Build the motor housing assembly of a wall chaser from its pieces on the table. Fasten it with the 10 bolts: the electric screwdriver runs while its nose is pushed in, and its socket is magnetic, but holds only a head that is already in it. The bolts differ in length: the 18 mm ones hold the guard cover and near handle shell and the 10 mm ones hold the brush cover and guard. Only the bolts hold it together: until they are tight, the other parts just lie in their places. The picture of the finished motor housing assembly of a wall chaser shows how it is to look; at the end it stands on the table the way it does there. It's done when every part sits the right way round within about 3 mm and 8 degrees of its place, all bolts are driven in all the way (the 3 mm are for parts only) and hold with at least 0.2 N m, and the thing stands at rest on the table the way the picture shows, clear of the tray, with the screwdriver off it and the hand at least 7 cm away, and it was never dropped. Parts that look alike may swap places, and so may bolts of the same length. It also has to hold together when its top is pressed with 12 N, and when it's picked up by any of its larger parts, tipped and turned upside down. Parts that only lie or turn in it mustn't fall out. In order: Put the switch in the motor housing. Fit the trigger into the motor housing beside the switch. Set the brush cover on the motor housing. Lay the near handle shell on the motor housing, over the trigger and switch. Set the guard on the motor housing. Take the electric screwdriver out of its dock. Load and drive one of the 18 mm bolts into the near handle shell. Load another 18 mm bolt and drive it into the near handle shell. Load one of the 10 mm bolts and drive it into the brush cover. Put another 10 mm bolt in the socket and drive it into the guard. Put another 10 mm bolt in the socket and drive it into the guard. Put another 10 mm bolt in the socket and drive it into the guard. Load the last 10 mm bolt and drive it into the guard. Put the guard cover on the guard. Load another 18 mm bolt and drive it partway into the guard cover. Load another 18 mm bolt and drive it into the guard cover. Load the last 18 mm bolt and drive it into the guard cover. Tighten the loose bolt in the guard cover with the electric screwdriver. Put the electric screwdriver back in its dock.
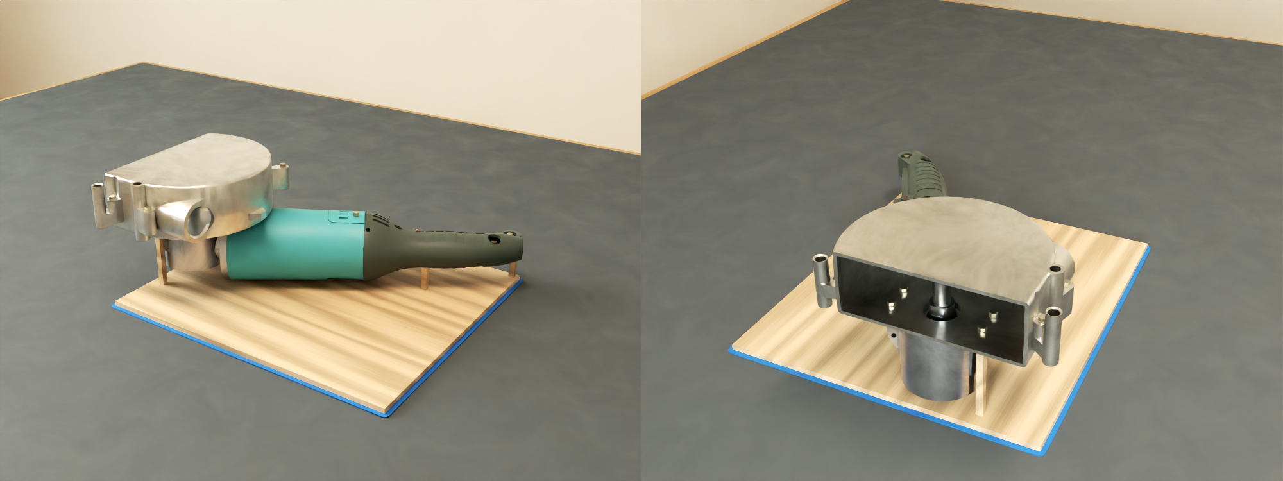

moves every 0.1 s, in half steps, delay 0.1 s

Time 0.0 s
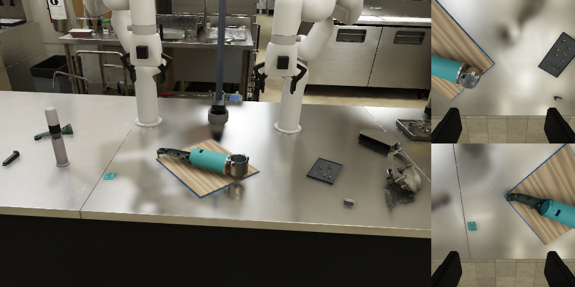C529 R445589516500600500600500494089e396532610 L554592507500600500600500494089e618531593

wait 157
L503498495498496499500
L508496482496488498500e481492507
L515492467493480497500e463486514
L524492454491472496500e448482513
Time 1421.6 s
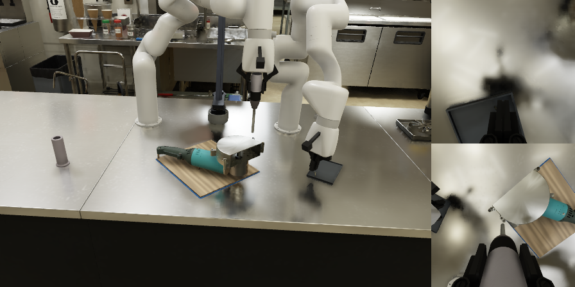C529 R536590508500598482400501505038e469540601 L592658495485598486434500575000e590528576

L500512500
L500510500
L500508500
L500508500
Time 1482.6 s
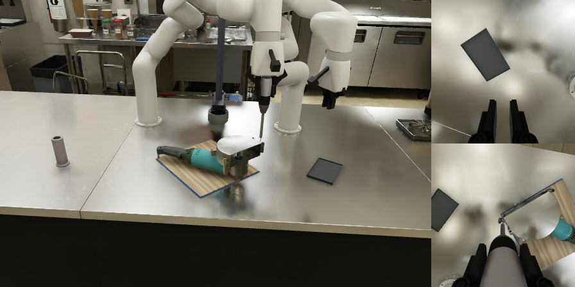C529 R543590500502598480401500488038e474545593 L603605517500600500455500589015e568533618

hold
hold
hold
hold
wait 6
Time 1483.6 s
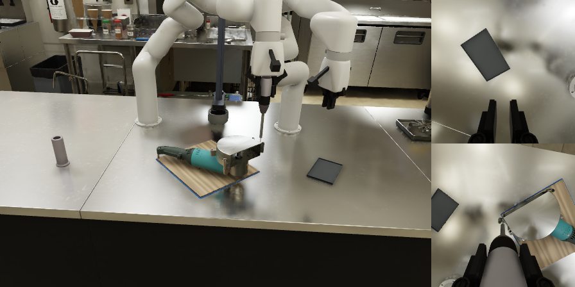C529 R543590500502598480401500488038e474545593 L603605517500600500455500589015e568533618

hold
hold
hold
hold
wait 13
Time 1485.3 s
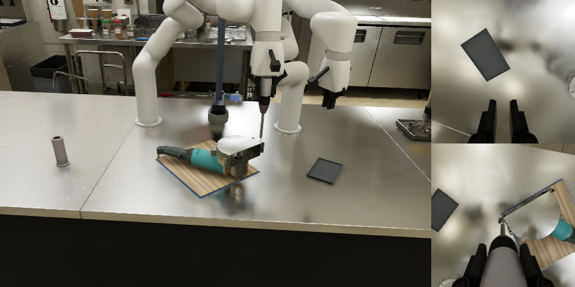C529 R543590500502598480401500488038e474545593 L603605517500600500455500589015e568533618

hold
hold
hold
hold
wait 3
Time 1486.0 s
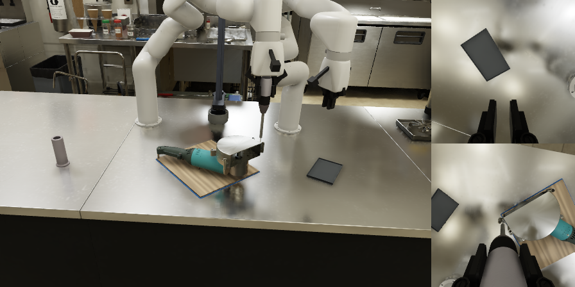C529 R543590500502598480401500488038e474545593 L603605517500600500455500589015e568533618

hold
hold
hold
hold
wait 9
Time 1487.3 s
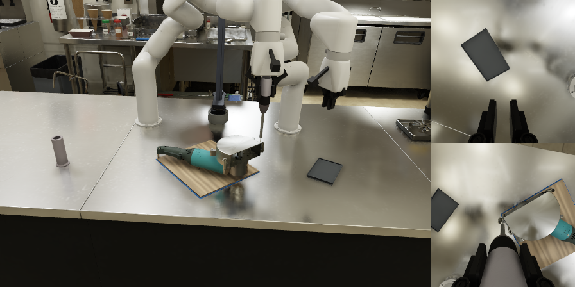C529 R543590500502598480401500488038e474545593 L603605517500600500455500589015e568533618

hold
hold
hold
hold
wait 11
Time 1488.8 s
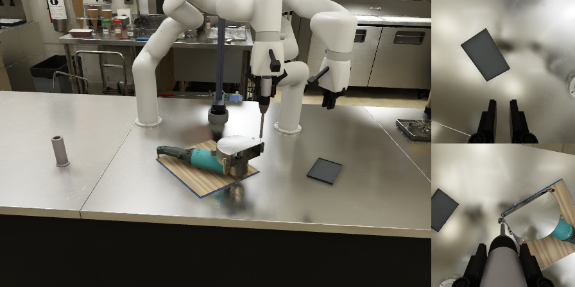C529 R543590500502598480401500488038e474545593 L603605517500600500455500589015e568533618

hold
hold
hold
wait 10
R498498499
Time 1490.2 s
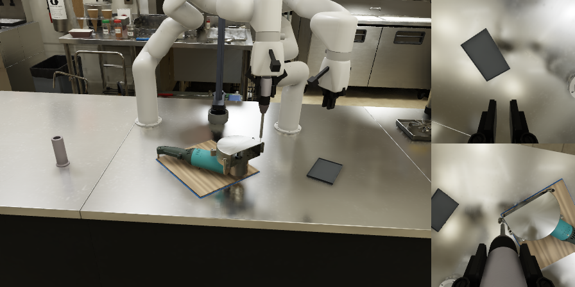C529 R543590500502598480401500488038e474545593 L603605517500600500455500589015e568533618

R498500499
R499502497
R499502497
R499504497
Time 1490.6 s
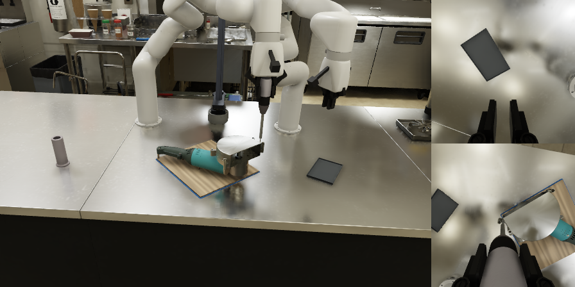C529 R543591499502598480401500488038e474545593 L603605517500600500455500589015e568533618

R496506498
R498506499
R500506500
R500504500
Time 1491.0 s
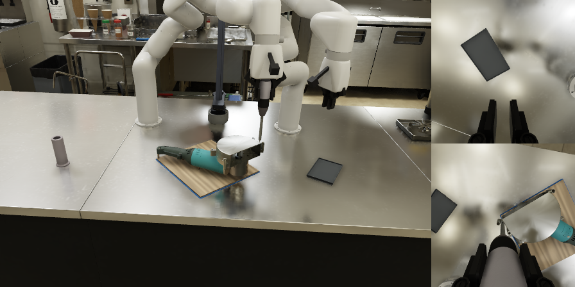C529 R542593499503598480401500488038e474545594 L603605517500600500455500589015e568533618

R500506500
R500504500
R500504500
R500506500
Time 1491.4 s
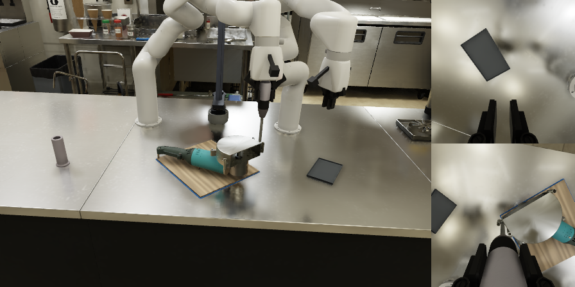C529 R542594499502598480401500489038e474545594 L603605517500600500455500589015e568533618

R500506500
R499508502
R499508502
R502506501
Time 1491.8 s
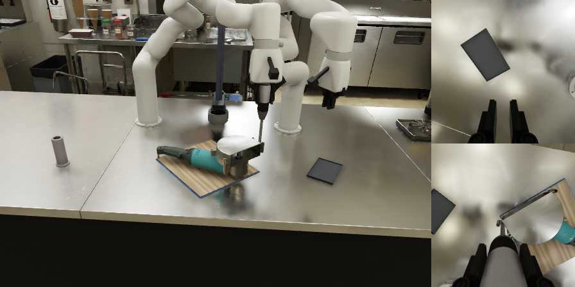C529 R542596499502598480401500488038e474545595 L603605517500600500455500589015e568533618

R502506501
R500508500
R500498500
hold
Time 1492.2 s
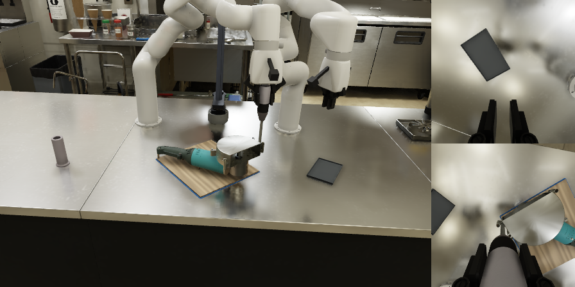C529 R542597499502598480401500488038e474545594 L603605517500600500455500589015e568533618

hold
hold
hold
hold
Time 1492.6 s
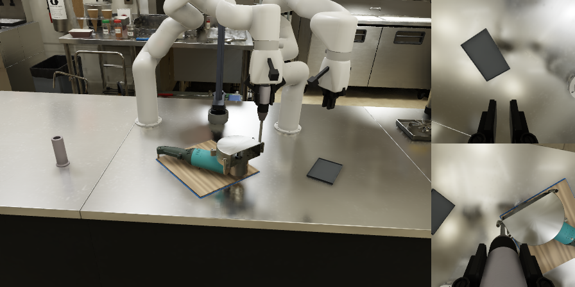C529 R542597499502598480401500488038e474545594 L603605517500600500455500589015e568533618

hold
hold
hold
hold
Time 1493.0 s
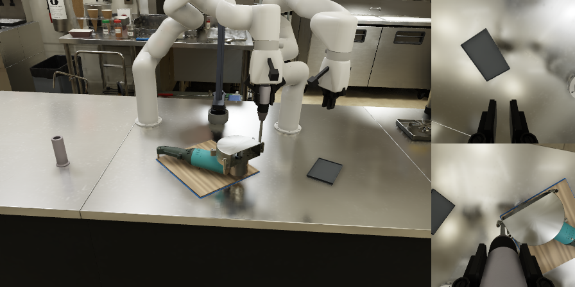C529 R542597499502598480401500488038e474545594 L603605517500600500455500589015e568533618

hold
hold
hold
hold
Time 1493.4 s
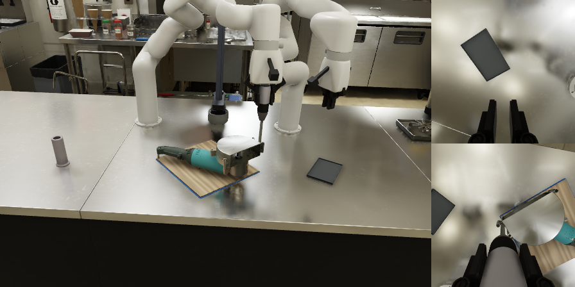C529 R542597499502598480401500488038e474545594 L603605517500600500455500589015e568533618

hold
hold
R499500502
hold
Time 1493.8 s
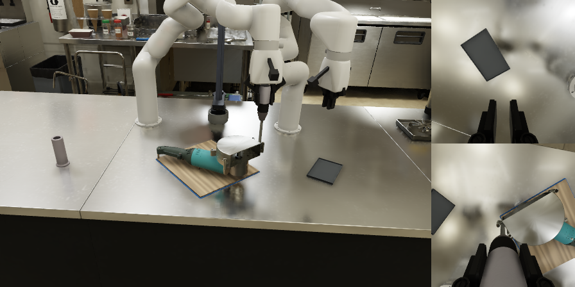C529 R542597499502598480401500488038e474545594 L603605517500600500455500589015e568533618

R499502502
R500504500
R498506499500500500500
R498508499
R499508502
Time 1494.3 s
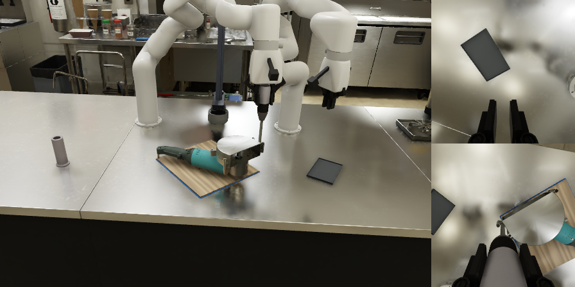C529 R542597499503598480401500488038e474545595 L603605517500600500455500589015e568533618

R500510500
hold
R498510499
hold
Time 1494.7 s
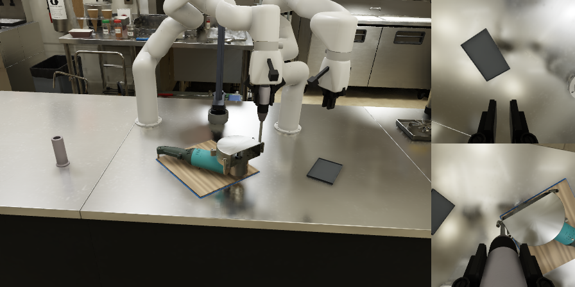C529 R542597499503598480401500488038e474545595 L603605517500600500455500589015e568533618

hold
R500510500
hold
hold
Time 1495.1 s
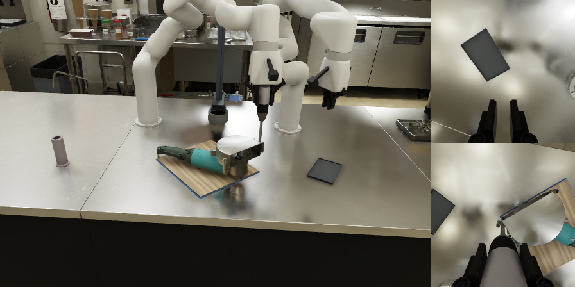C529 R542597499503598480401500488038e474545595 L603605517500600500455500589015e568533618

hold
hold
hold
hold
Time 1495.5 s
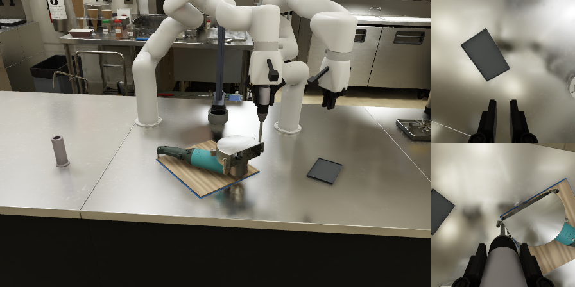C529 R542597499503598480401500488038e474545595 L603605517500600500455500589015e568533618

hold
hold
hold
hold
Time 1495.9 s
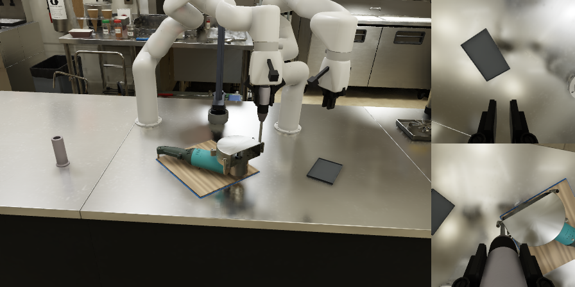C529 R542598499503598480401500488038e474545595 L603605517500600500455500589015e568533618

hold
hold
hold
hold
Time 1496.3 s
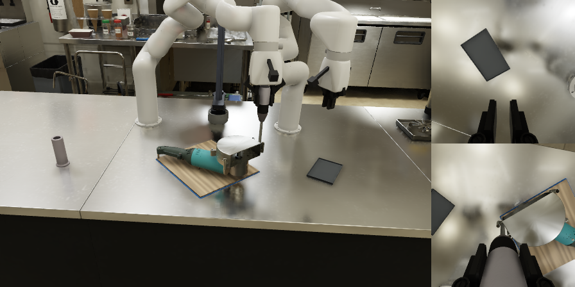C529 R542598499503598480401500488038e474545595 L603605517500600500455500589015e568533618

hold
hold
hold
hold
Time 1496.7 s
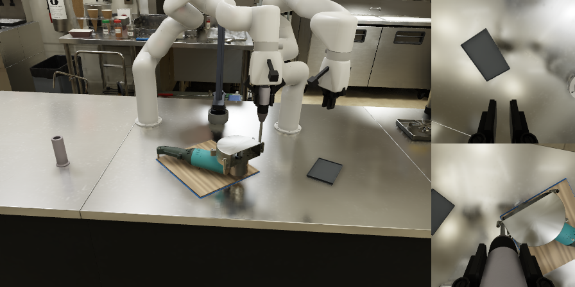C529 R542598499503598480401500488038e474545595 L603605517500600500455500589015e568533618

hold
hold
hold
R497510501
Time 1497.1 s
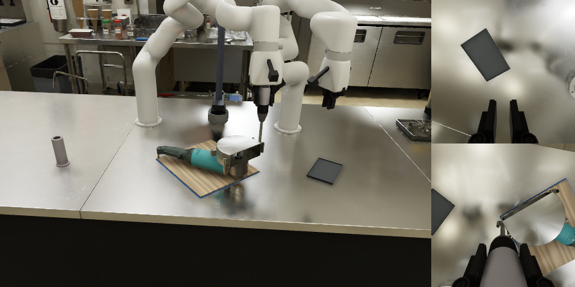C529 R542598499503598480401500488038e474545595 L603605517500600500455500589015e568533618

R497512501
hold
R500512500
hold
